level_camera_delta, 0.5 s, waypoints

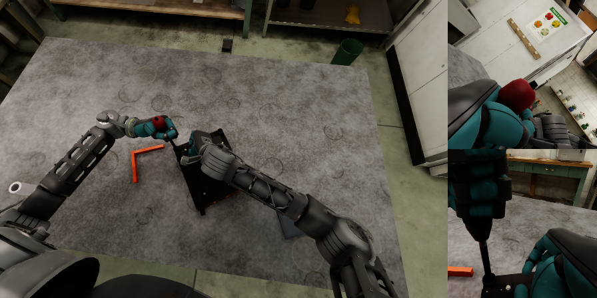R -124 641 251, -50 87 0, 1 0 100, 6, tips 18 32 106, 18 63 108, 6 43 74, -10 40 66. L -144 501 215, 68 -4 -74, -74 3 -68, 0, tips 35 -62 103, 20 -36 70, 6 -35 69, -9 -32 64. Base. Camera 737, 0 93 36, 100 0 0

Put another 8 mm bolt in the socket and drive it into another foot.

R500500500500500500501t500500500i500499500m500500499r500500500 L500506501501500501500t500499500i501490487m500492489r499490491 B500500500
